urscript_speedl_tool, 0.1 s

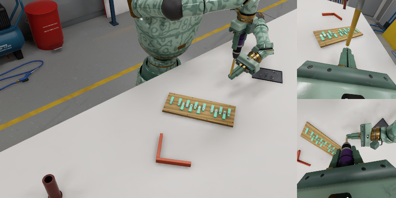R 381 683 1071, -1 100 2, 81 0 59, 33. L 391 860 1080, -78 38 -49, -53 0 85, 2. Base. Camera 1704, 0 68 73, 100 -1 0

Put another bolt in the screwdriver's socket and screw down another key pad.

speedl(in_tool([0.007, -0.002, 0.018, 0.00, 0.00, 0.00]), a=5) # right
rq_move(202) # right
speedl(in_tool([0.000, 0.000, 0.000, 0.00, 0.00, 0.00]), a=5) # left
rq_move(254) # left
set_base([0.000, 0.000, 0.00])
